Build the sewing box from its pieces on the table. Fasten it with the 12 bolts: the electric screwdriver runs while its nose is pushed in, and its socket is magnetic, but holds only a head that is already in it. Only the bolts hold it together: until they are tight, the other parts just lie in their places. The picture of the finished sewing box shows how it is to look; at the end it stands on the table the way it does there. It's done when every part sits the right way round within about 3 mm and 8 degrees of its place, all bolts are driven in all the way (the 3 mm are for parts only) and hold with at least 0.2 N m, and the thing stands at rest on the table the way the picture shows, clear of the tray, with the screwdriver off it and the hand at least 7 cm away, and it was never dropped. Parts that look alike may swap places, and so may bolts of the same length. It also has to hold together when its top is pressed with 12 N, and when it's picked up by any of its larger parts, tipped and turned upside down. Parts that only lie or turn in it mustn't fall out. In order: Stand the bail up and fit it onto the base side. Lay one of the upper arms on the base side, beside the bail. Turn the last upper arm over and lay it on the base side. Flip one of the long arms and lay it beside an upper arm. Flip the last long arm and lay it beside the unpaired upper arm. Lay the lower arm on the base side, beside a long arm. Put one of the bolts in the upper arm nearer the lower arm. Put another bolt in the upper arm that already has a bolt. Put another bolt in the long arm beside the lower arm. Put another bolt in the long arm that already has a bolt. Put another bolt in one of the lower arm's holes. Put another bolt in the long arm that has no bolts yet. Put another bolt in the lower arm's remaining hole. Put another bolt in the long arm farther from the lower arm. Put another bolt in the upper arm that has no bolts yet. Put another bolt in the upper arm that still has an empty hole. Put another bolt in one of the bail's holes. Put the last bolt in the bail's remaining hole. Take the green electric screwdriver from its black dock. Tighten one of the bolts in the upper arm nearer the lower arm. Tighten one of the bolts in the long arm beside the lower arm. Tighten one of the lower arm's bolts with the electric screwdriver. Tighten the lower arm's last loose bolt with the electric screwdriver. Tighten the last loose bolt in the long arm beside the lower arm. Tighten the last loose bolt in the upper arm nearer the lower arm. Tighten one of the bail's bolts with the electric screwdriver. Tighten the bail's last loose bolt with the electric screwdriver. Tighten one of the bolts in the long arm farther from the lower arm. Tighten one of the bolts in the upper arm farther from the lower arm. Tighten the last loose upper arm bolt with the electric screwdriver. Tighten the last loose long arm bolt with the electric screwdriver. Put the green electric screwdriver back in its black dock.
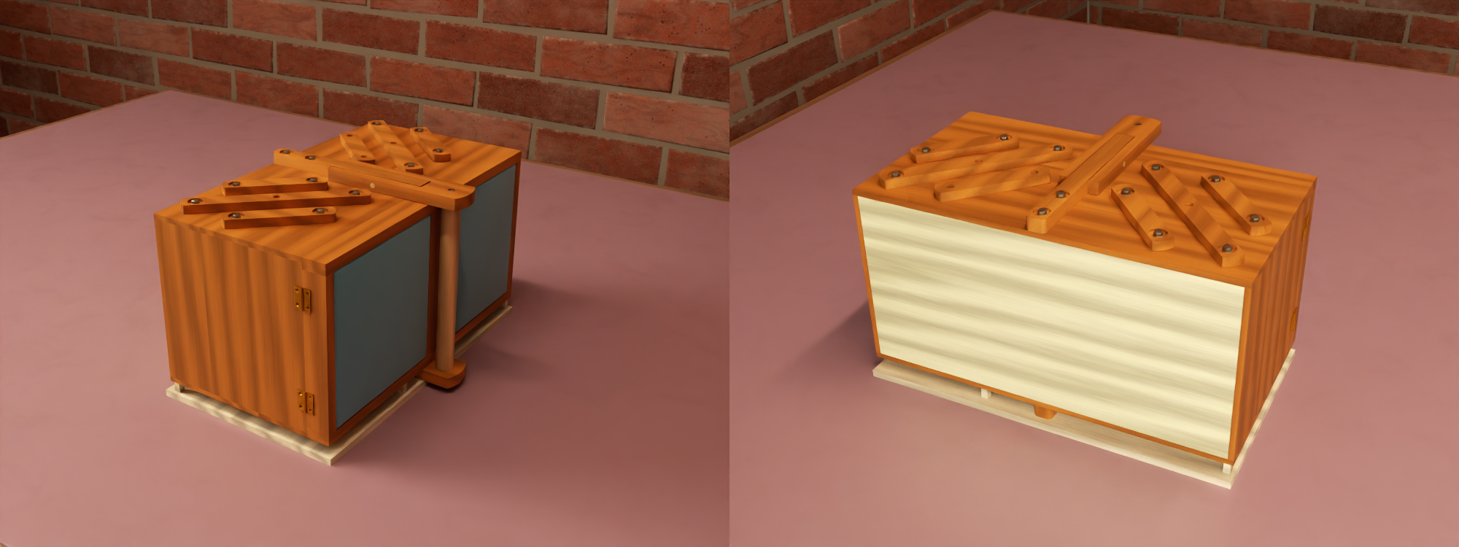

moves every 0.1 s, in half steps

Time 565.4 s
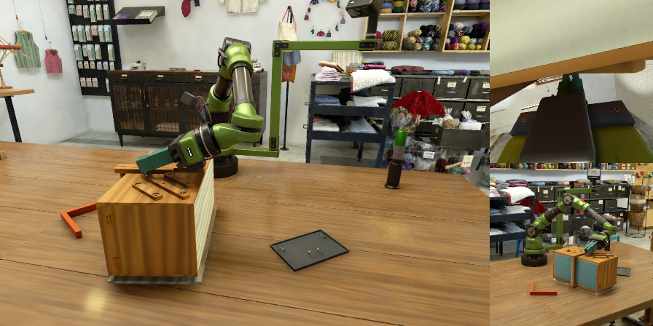C520 R449553391407536499500497400006e494498461

hold
hold
hold
hold
hold
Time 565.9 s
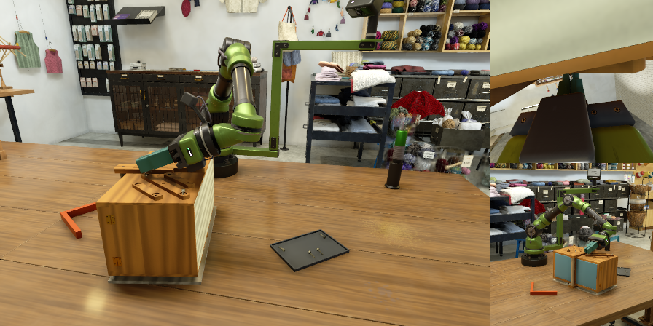C520 R449553391407536499500497400006e494498461

hold
hold
hold
hold
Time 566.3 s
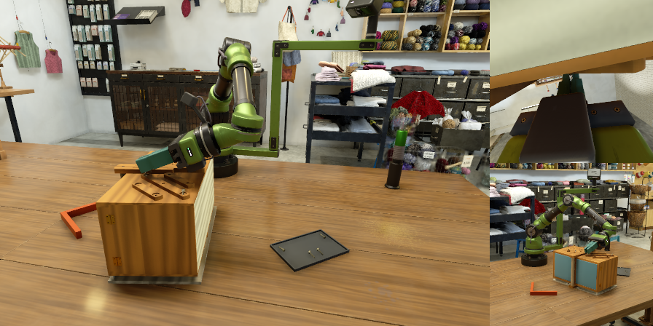C520 R449553391407536499500497400006e494498461

hold
hold
hold
hold
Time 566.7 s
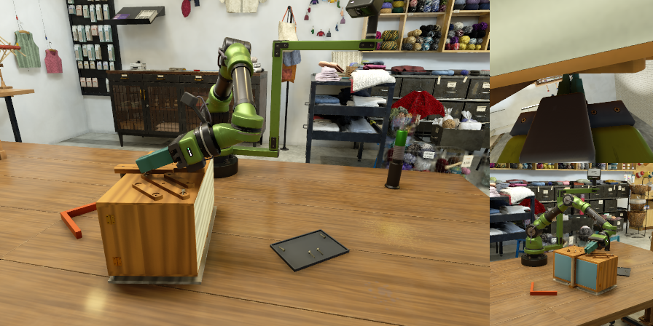C520 R449553391407536499500497400006e494498461

hold
hold
hold
hold
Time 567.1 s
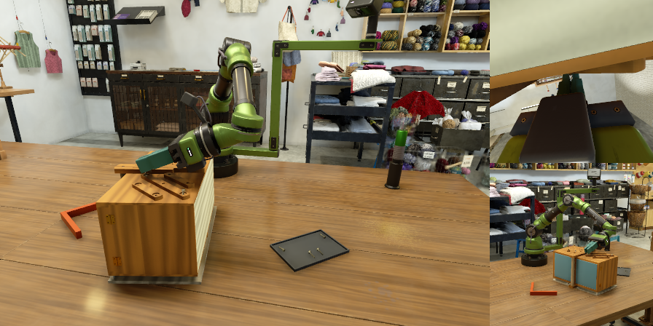C520 R449553391407536499500497400006e494498461

hold
hold
hold
hold
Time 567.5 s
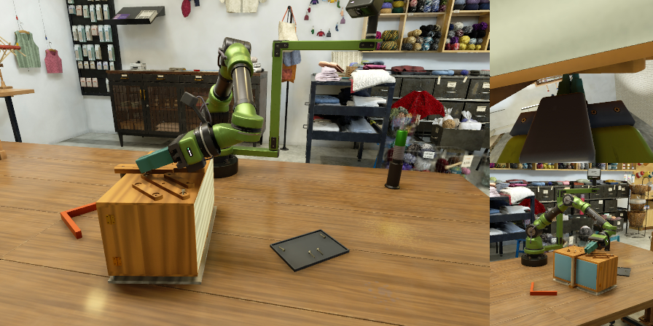C520 R449553391407536499500497400006e494498461

hold
hold
hold
hold
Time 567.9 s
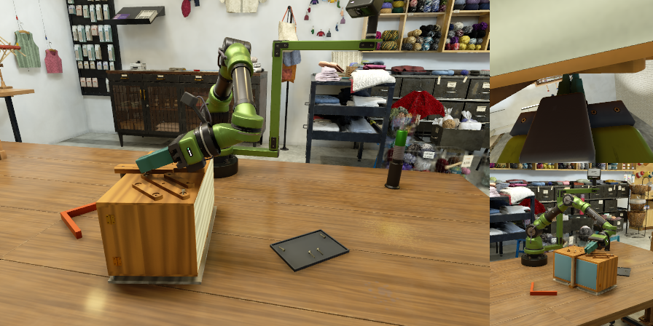C520 R449553391407536499500497400006e494498461

hold
hold
hold
hold
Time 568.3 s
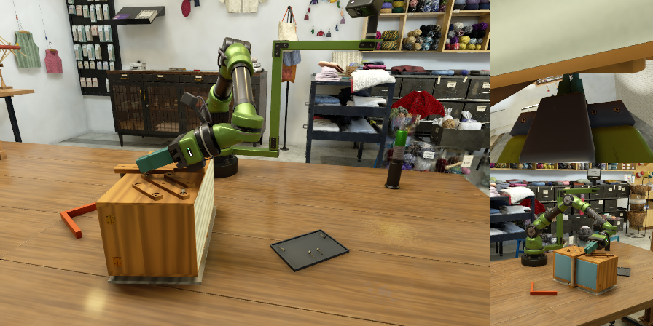C520 R449553391407536499500497400006e494498461

hold
hold
hold
hold
hold
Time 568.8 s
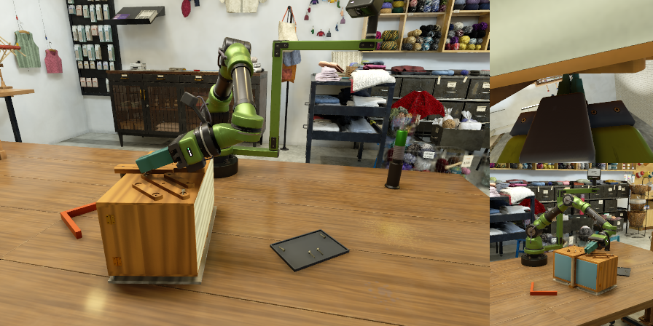C520 R449553391407536499500497400006e494498461

hold
hold
hold
hold
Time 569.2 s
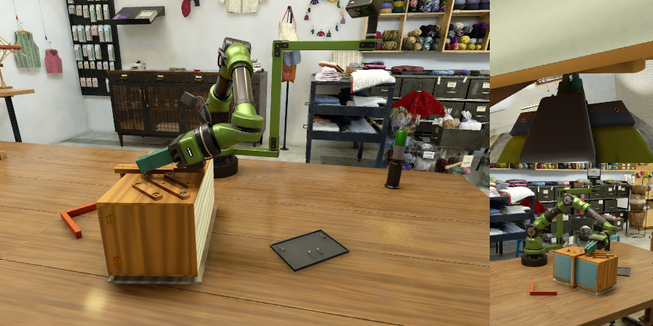C520 R449553391407536499500497400006e494498461

hold
hold
hold
hold
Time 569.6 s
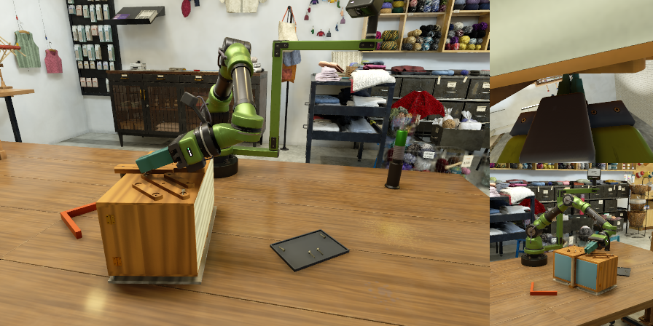C520 R449553391407536499500497400006e494498461

hold
hold
hold
hold
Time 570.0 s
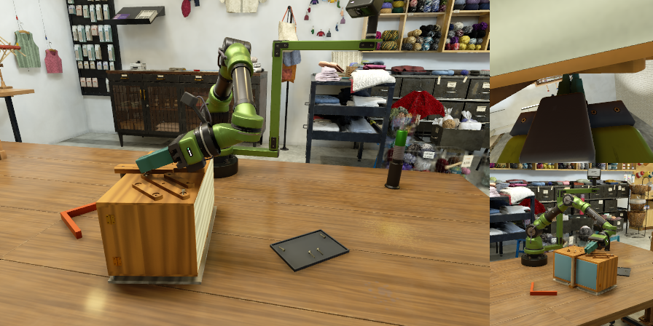C520 R449553391407536499500497400006e494498461

hold
hold
hold
hold
